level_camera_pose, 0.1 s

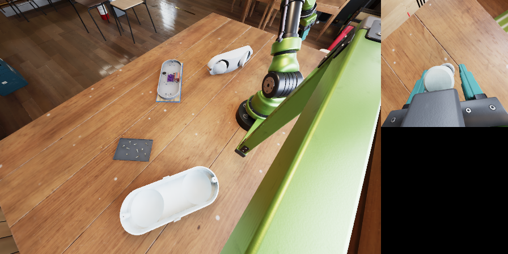R 617 395 806, 44 88 16, 34 0 -94, 56. Camera 527, 0 88 47, 100 0 0
R654599451544588516534500406056

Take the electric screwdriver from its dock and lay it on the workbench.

R654599452544588516534500406057
